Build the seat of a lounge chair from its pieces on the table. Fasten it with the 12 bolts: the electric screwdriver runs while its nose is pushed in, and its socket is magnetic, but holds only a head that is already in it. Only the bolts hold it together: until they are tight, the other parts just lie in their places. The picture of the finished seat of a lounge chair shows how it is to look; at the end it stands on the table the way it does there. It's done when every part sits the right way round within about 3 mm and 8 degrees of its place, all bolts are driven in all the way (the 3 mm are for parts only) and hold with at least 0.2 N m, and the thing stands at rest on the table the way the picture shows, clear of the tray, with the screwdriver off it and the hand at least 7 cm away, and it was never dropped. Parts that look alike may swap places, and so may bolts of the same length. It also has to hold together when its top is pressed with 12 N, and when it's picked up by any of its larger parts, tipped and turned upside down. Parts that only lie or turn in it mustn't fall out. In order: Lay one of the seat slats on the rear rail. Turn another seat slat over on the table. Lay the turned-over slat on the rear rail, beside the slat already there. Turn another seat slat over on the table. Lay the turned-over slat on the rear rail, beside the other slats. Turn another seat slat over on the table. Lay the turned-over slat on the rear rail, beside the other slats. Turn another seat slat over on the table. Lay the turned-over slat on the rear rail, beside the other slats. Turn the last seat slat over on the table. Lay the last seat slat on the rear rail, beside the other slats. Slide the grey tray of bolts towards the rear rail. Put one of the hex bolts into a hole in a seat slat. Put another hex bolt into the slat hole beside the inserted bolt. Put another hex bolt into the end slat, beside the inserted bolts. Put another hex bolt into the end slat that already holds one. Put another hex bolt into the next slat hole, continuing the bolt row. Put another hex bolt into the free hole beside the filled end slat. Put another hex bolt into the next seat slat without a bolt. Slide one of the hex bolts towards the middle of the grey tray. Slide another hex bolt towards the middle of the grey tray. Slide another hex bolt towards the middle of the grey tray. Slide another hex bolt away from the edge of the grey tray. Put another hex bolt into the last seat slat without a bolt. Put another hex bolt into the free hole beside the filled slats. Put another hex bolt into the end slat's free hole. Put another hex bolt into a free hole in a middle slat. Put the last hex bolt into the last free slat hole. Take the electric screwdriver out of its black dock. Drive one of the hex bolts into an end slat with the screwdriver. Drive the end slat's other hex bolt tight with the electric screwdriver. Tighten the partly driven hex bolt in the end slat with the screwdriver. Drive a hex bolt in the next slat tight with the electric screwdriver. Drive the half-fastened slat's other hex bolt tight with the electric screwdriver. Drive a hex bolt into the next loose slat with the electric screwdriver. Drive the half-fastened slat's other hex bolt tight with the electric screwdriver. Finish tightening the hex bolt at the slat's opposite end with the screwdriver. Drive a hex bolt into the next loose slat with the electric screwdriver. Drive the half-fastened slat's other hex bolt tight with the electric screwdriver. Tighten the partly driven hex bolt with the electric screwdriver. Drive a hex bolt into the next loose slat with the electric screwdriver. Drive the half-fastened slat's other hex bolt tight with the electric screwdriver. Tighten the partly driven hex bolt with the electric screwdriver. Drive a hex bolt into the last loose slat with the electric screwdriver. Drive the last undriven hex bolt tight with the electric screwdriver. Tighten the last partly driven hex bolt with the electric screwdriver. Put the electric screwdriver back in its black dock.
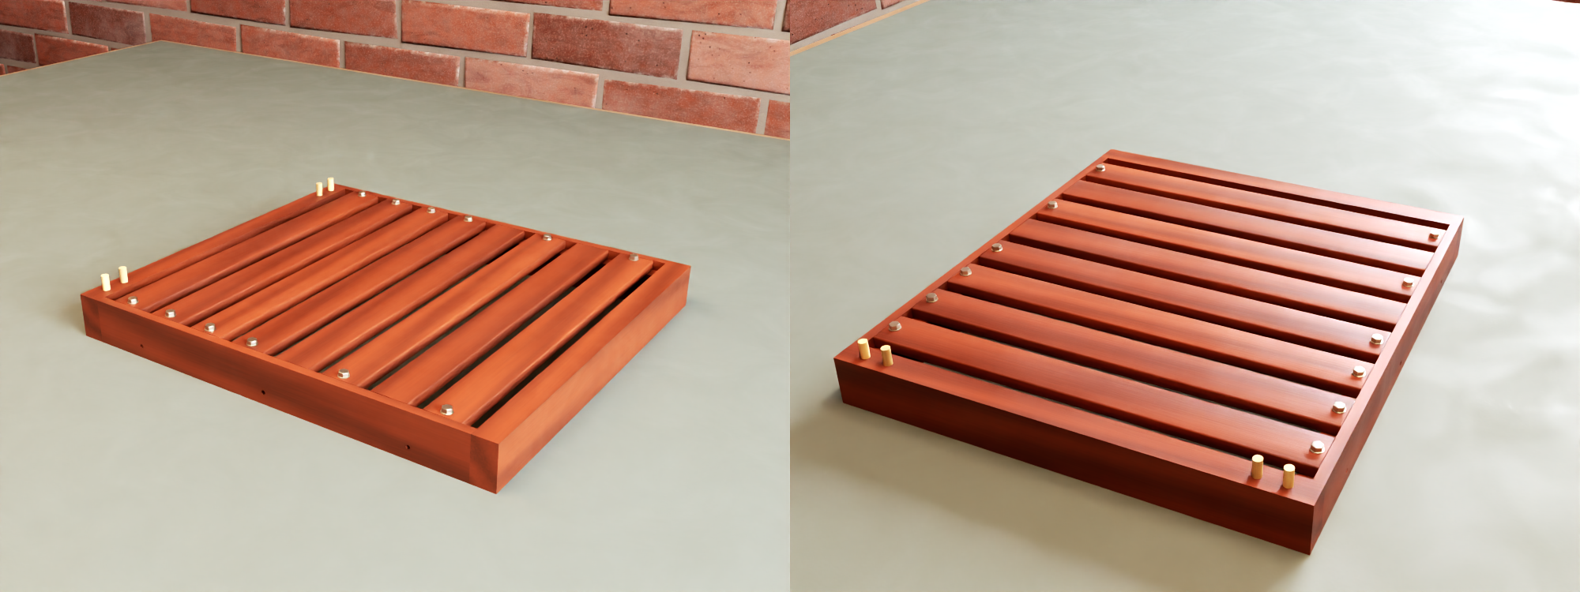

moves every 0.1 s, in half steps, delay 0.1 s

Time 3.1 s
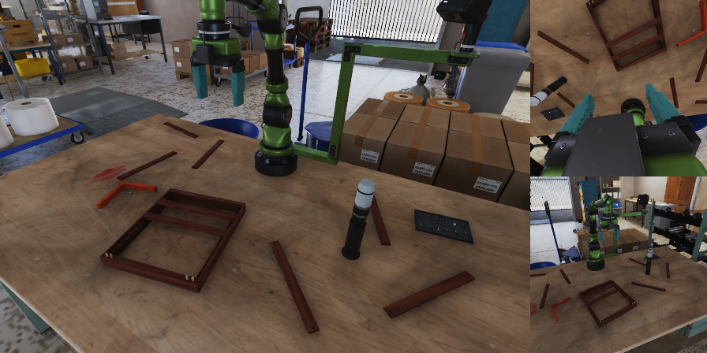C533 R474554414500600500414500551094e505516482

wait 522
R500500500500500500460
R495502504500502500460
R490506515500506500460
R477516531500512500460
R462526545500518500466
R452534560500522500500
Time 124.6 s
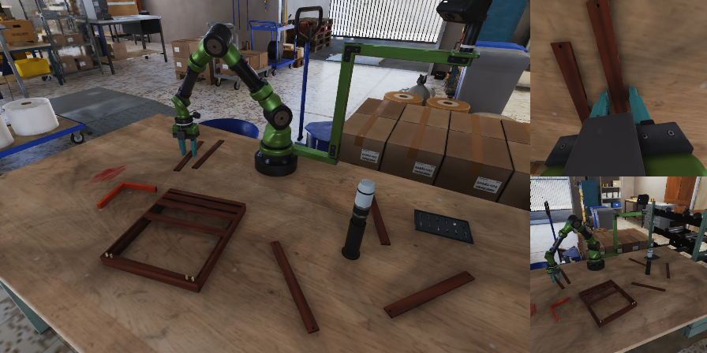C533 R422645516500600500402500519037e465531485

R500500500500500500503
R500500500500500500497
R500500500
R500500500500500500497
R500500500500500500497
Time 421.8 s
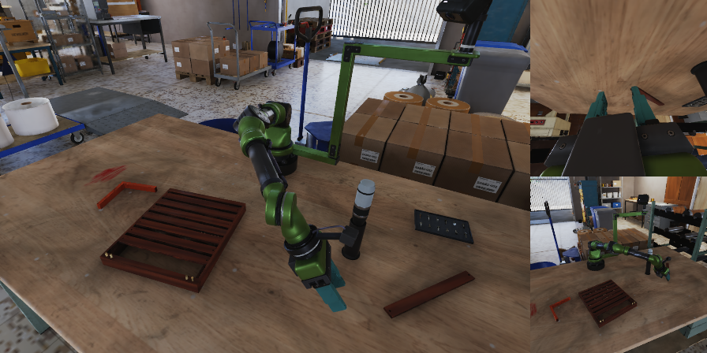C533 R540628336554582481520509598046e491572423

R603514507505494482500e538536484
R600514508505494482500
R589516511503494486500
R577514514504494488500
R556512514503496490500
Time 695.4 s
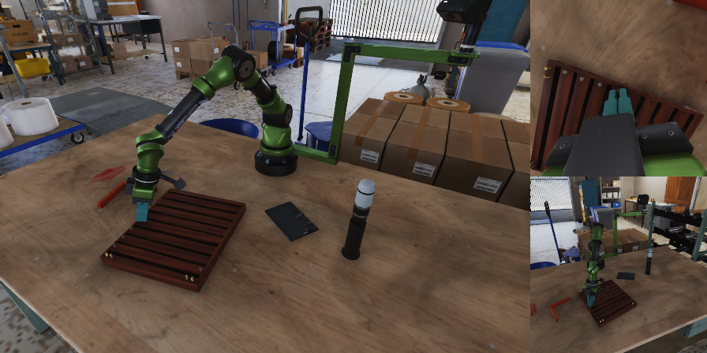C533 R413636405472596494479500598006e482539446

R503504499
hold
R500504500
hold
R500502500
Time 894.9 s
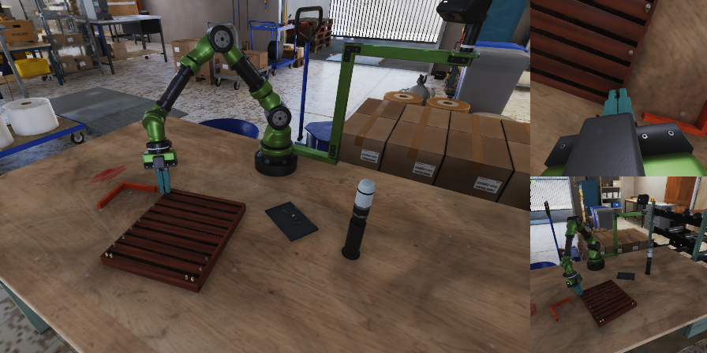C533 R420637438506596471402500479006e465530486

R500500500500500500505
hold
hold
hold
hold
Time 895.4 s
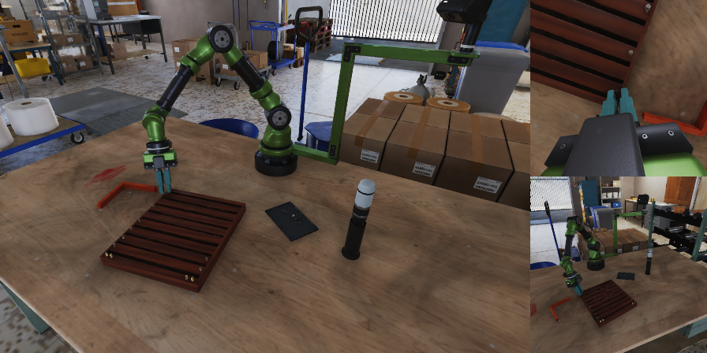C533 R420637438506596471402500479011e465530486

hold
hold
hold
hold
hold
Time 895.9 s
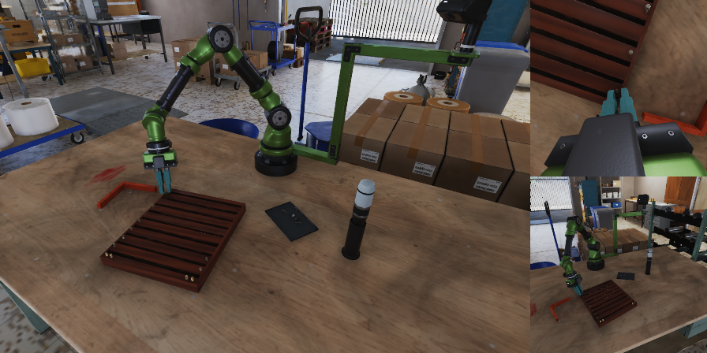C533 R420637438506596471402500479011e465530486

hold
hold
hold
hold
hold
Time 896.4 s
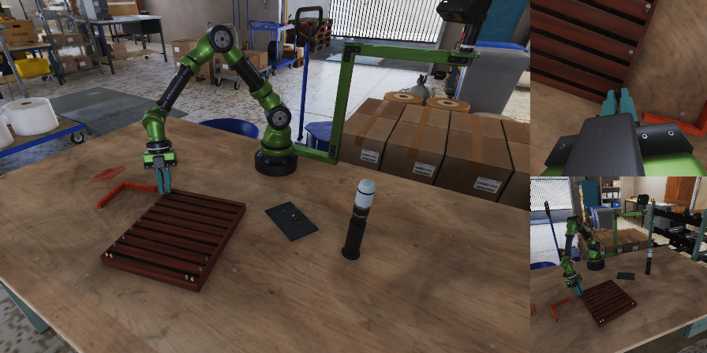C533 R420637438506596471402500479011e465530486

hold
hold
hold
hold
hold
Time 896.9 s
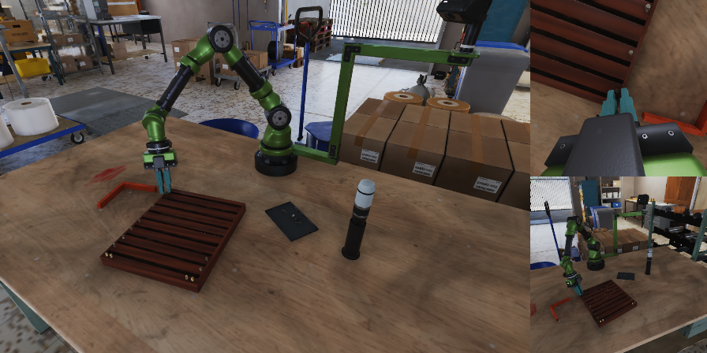C533 R420637438506596471402500479011e465530486

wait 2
R500498500
R500492500
R503486499
R504478497500498500500
R511472492504494502511
R524472481508488506500
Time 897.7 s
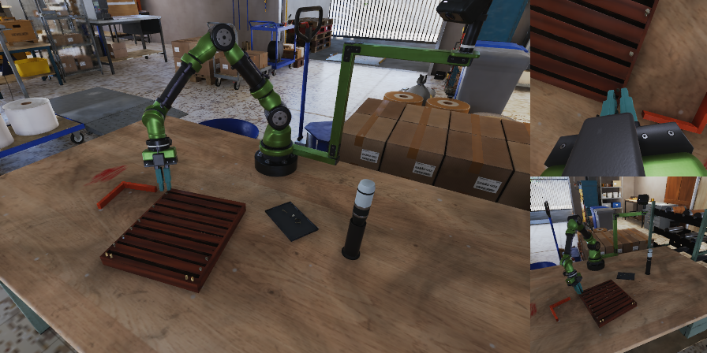C533 R421634438506596471402500478011e467529486

R538476471510480510500
R556482459512472516500
R568488450516466520500
R574492447518464521500
R577494450517462523500
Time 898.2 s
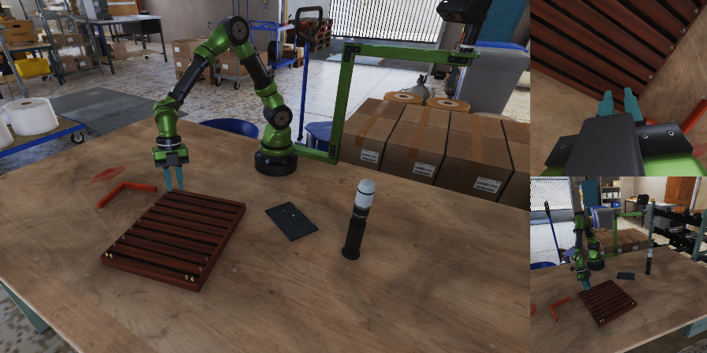C533 R433628428499598483410492457022e478523480

R580496457517460523500
R583498460517460523500
R585500464516460525500
R588502467515460526500
R588502475514460528500
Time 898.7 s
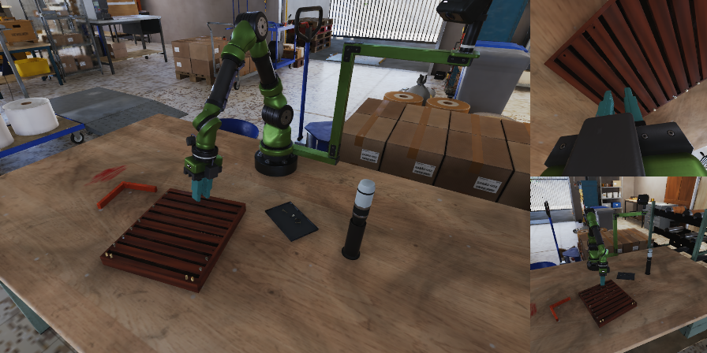C533 R456627416480598496436484425022e492520473

R589502482514460528500
R592504488514458528500
R594506494514458530500
R591508499513458532500
R589510502510458532500
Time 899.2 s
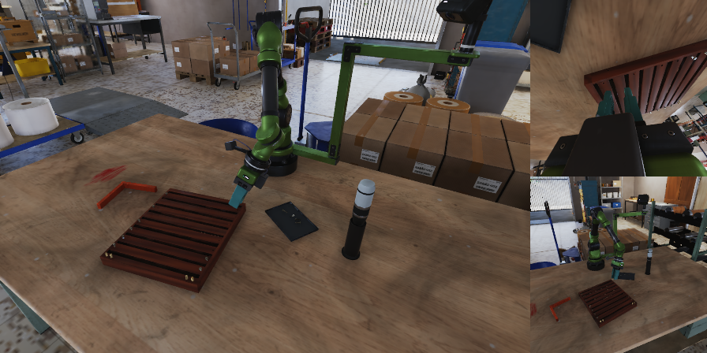C533 R482628412455589496476483405022e504520467

R589510502510458532500
R588512509510458532500
R586516517509458534500
R581518523506460535500
R571518524505466530500
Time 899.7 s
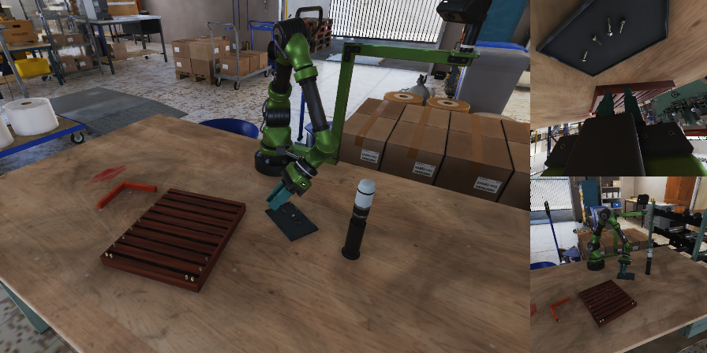C533 R506631414433571480520492402022e518524457

R558516519504472522500
R539512512500482516500e536524479
R523510508500490509500
hold
hold
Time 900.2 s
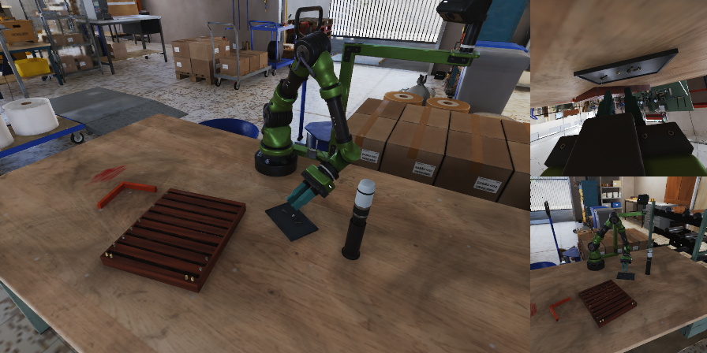C533 R520635418426558465543500410022e531532450

R500500500500500500500
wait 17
R500500500500500500488
R499502497
R499508497
R499512497
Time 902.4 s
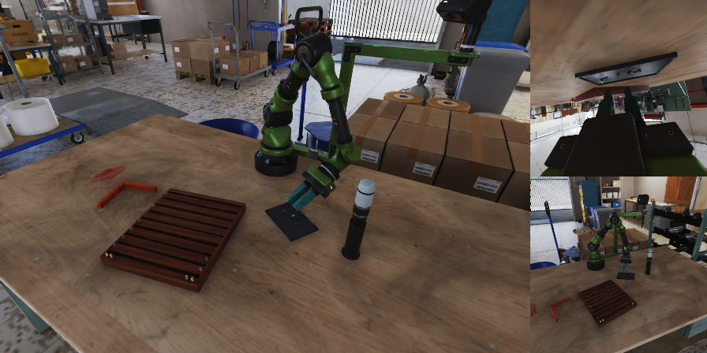C533 R521635418426557465543500410022e532532450

R502516496
R502518496
R501518498500498500500
R501516498
R501514498
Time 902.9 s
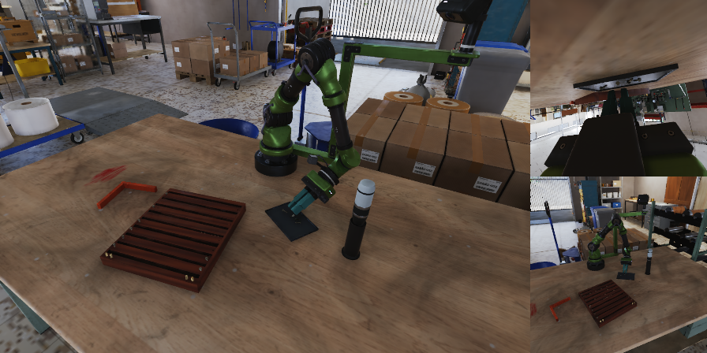C533 R521640417426557464544500410010e533535447

R501512498
R500510500
R500506500
R500504500
R502504501503500499490
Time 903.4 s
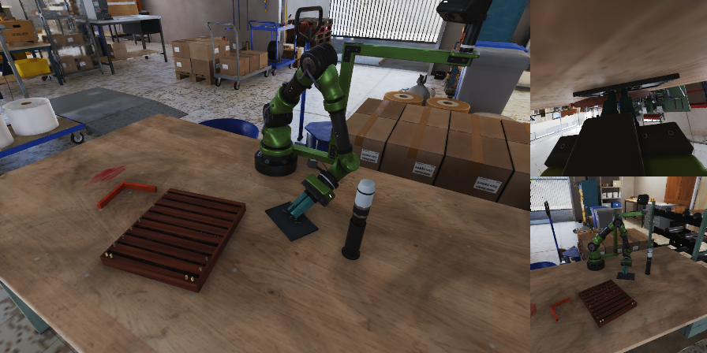C533 R521642417426557464544500410010e535537445

hold
hold
R499504502500500500500
hold
hold
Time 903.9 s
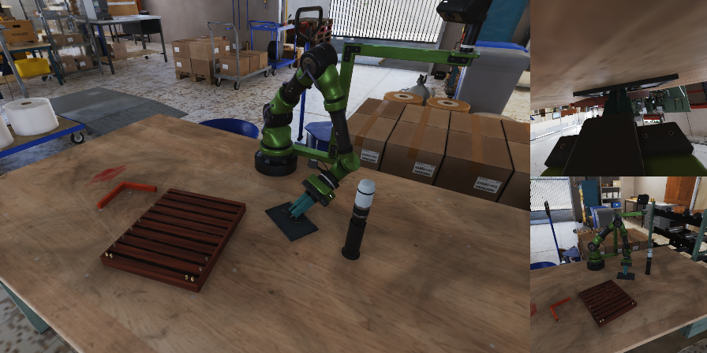C533 R521642417426557464544500410006e535537445

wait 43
R497500501
R497496501
R499484497501500498500
R498472495500502496500
R491462486498508490500
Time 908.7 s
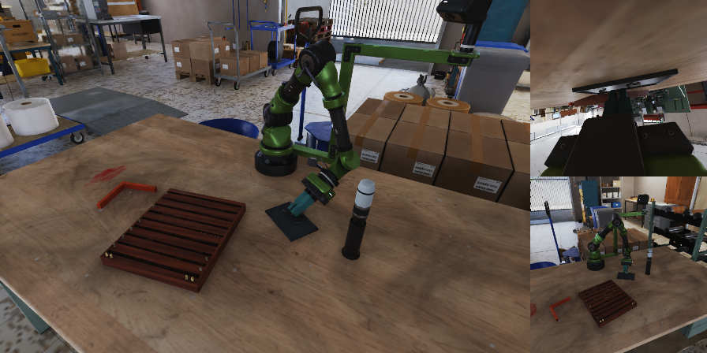C533 R521640417427558464544500410006e534536446

R484456478496514482500
R474458464495520470500
R461462450495528459500
R453470443493532453500
R450476446491534452500
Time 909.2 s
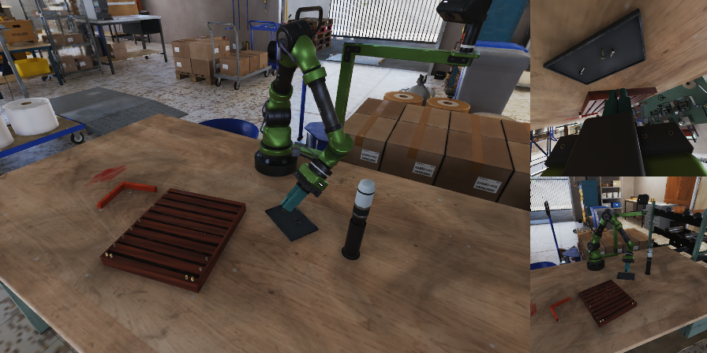C533 R513629407440576475524487404006e519525457

R445480446491536452500
R440484443491538452500
R436488445491538454500
R433492451492538455500
R431498456492538455500
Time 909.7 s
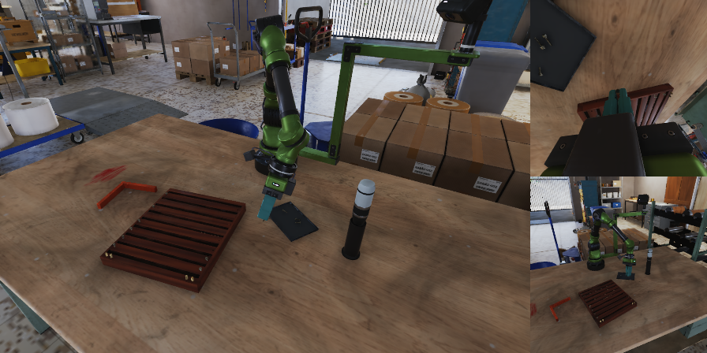C533 R497625392472595484480478404006e503522462

R428504461491540454500
R425510462491540454500
R420514464492540455500
R424516468493536458500
R434516474493530462500
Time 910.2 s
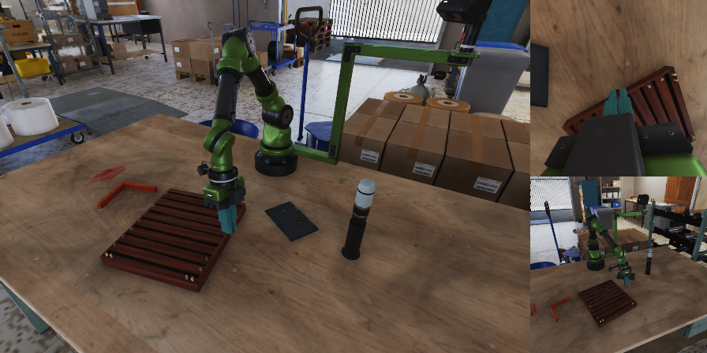C533 R475627381509598481439490422006e482530459

R451514481494522474500
R469512490497516485500
R484508496499508493500
R494504499499502497500
hold
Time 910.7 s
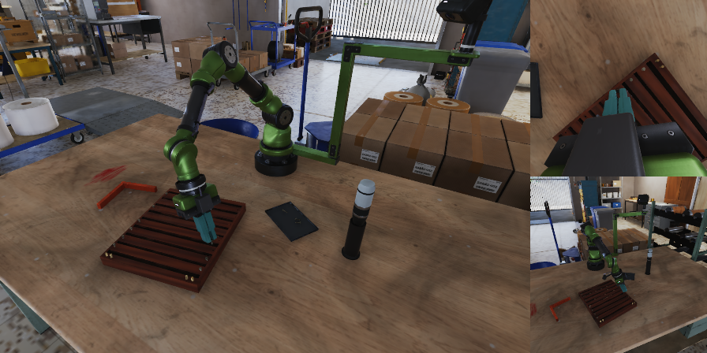C533 R466630378523594475426500432006e469538458

hold
R500500500
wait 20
R501506503
R502514505
R500520504
R500524504
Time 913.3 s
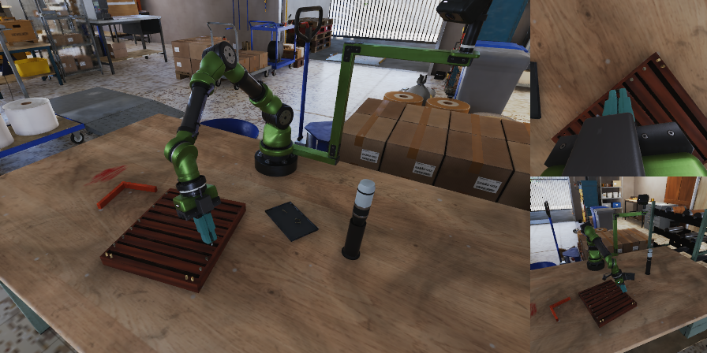C533 R466631378523594474426500432006e469539458

R501520503
R500512500
hold
R501502498
R501502498
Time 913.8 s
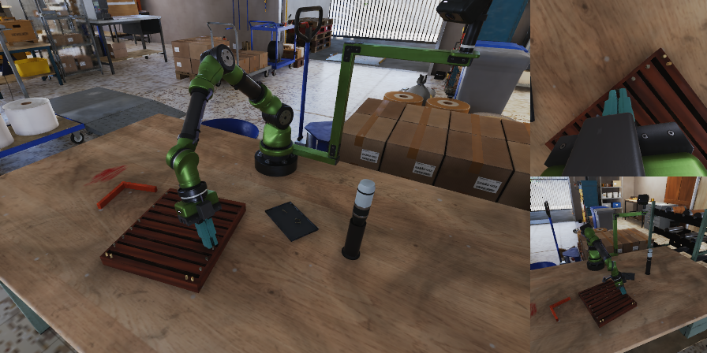C533 R466636379523594475426500432006e468540458

R498502499
hold
R499502502
hold
R500502500
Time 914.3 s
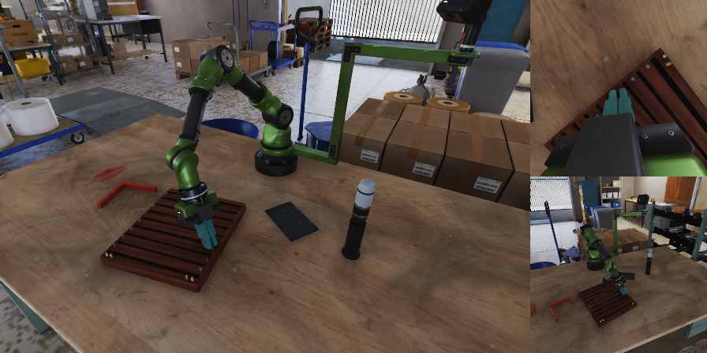C533 R466636379523594475426500432006e467541457

R500502500
R500504500
hold
R502502501
hold
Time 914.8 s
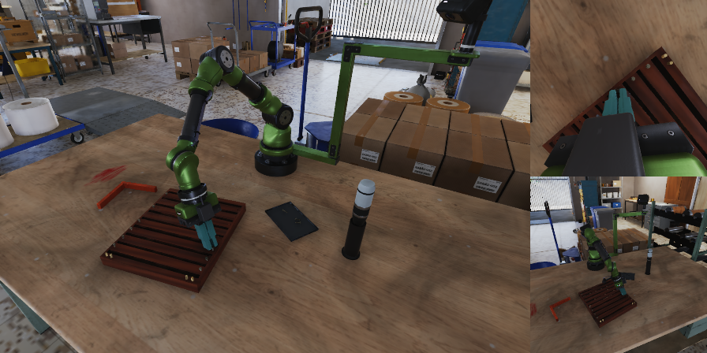C533 R466637379523594475426500432006e467541457

hold
hold
hold
hold
hold
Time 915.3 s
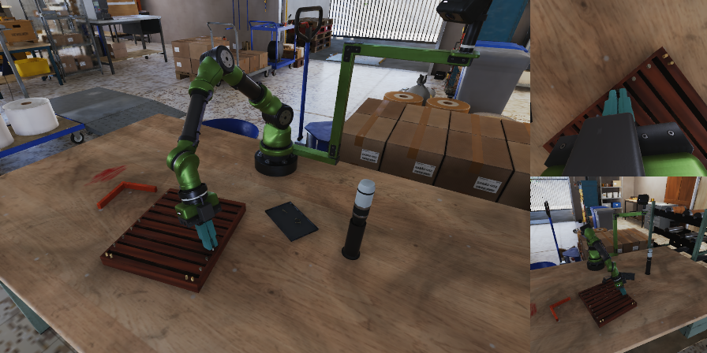C533 R466637379523594475426500432006e467541457

R500500500500500500515
R500500500500500500505
hold
hold
hold
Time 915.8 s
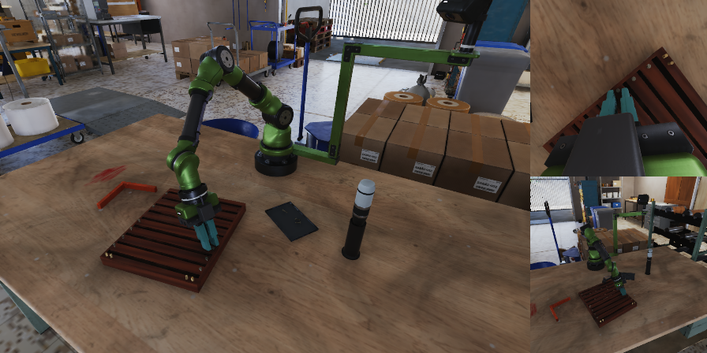C533 R466637379523594475426500432011e467541457

hold
hold
hold
hold
hold
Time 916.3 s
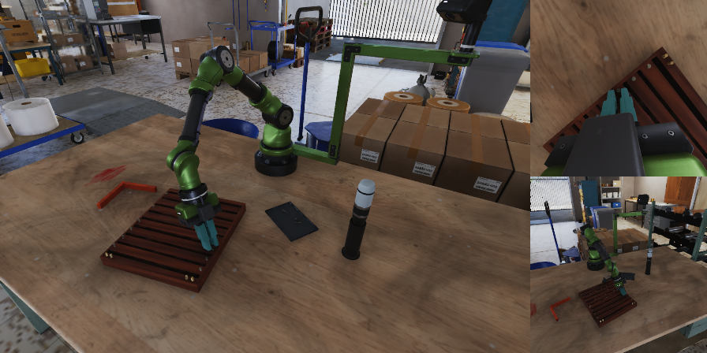C533 R466637379523594475426500432011e467541457

hold
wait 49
R500498500
R500494500
R500488500
R500480500
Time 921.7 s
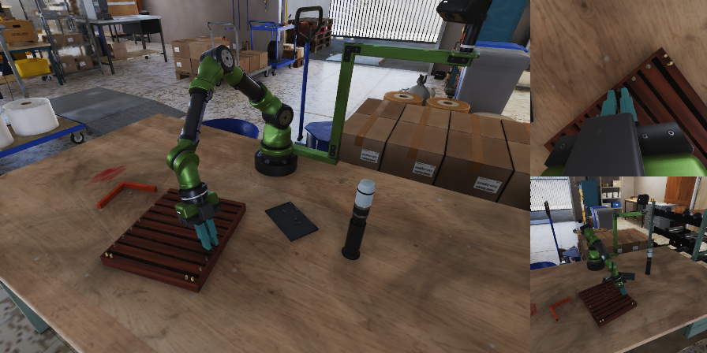C533 R466636379523594475426500432011e467541457

R503472506502500501511
R515466519504498505500
R529462531508494506500e529466522
R543464543512492511500
R551468552515490515500
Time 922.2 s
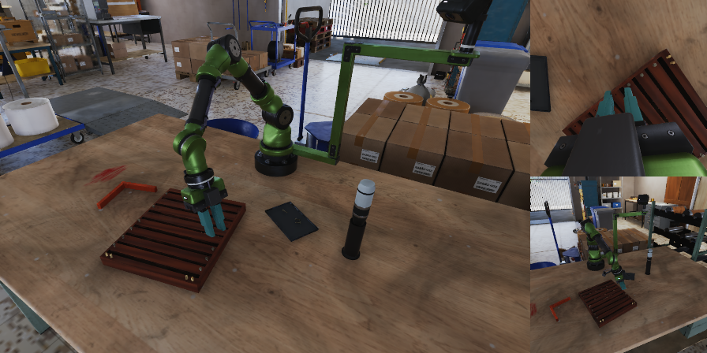C533 R470627384520596479428500430022e472535461

R557472562517488516500
R560474571517488518500
R559476572518488521500
R558478574518486521500
R560482575519484524500
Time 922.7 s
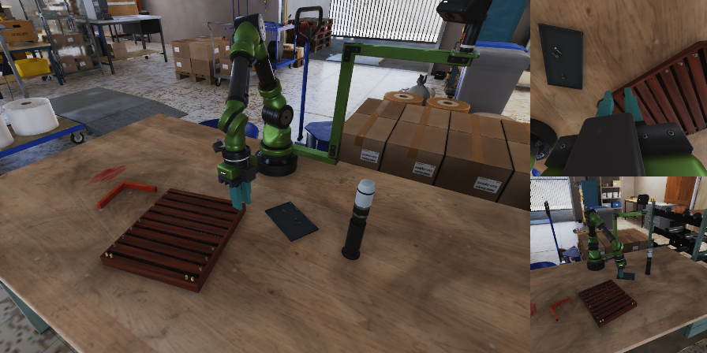C533 R486620402503600496436499423022e490522469

R561488576522484527500
R563494570523482533500
R559500559525478538500
R554506543526476541500
R550516525525476543500
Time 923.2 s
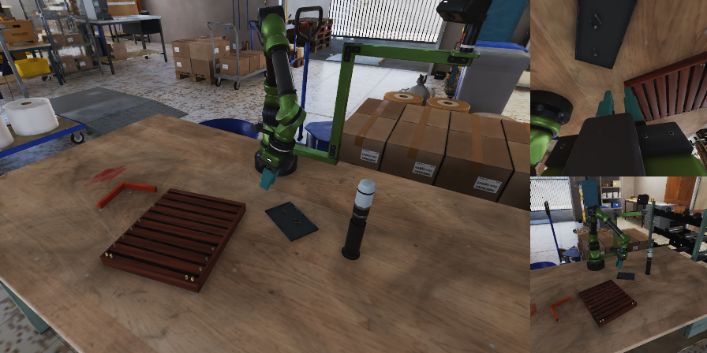C533 R503618421471595514452498412022e504517475

R549528501522478544500
R549536481519478544500
R547544466516478542500
R547548459511480538500
R540546463508484532500
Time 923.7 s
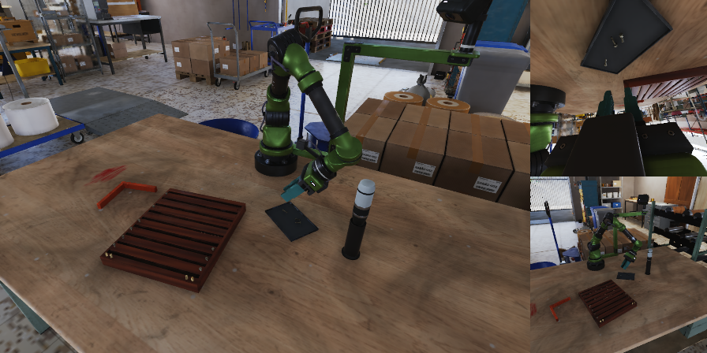C533 R517627417432571520472500404022e513530448

R533540468507488524500
R524528476506492514500
R516518486502494508500
hold
R503502499
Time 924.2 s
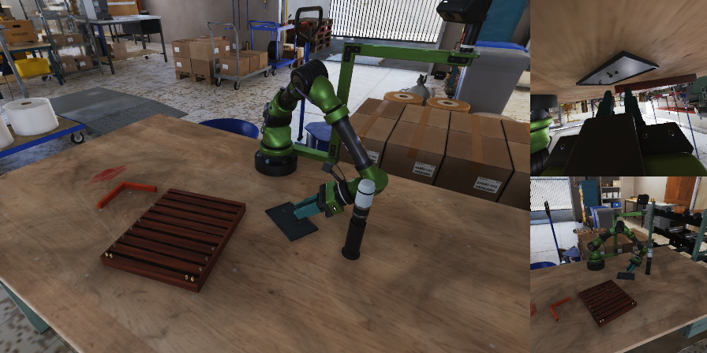C533 R524635411420557516480500402022e528546435

hold
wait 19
R500500500500500500488
R503504499
R504510500
R505514498
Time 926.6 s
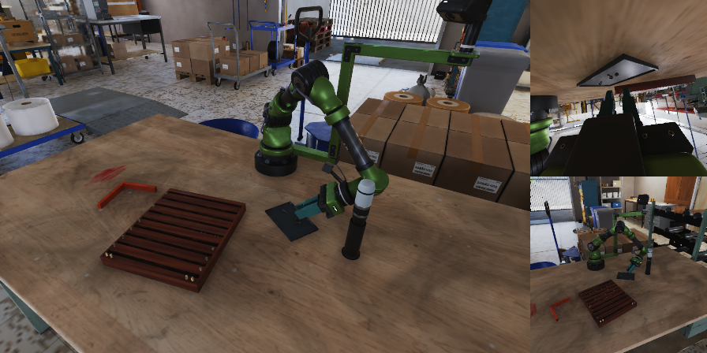C533 R524636411420557516480500402010e528546435

R503516495500498500500
R499516493
R498516495
R499516497
R498514499e494510490
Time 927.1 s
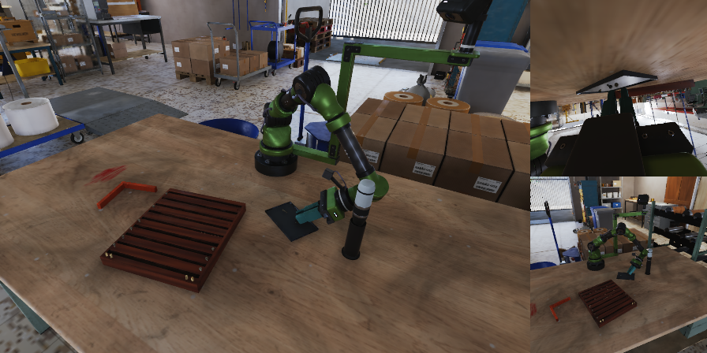C533 R525640409420557516481500402010e530549433

R498510499
R500508500
R500506500
R500504500
R497504501
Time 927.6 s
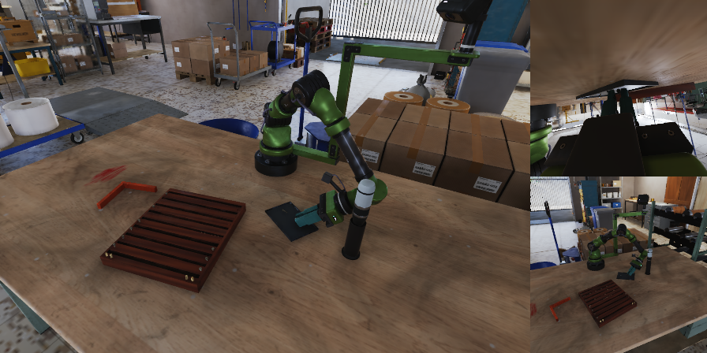C533 R525642409420557515481500402010e529551431

R499504502500498500490
hold
R500504500
hold
hold
